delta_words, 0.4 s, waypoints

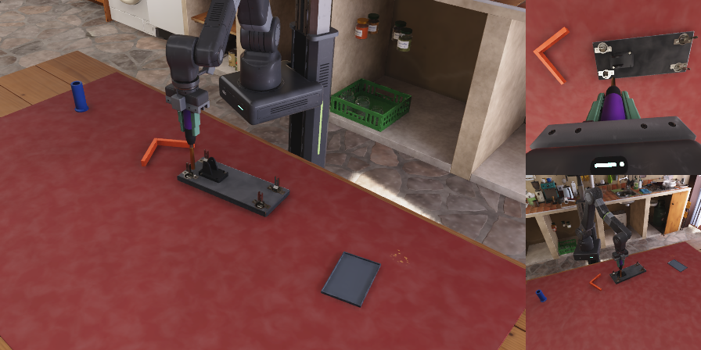R -198 782 1298, 0 100 0, 83 0 -56, 30. Base. Camera 971, 0 59 81, 100 0 0

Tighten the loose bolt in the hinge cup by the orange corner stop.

R right 1 down 8 ccw 1 close 30 B500500500
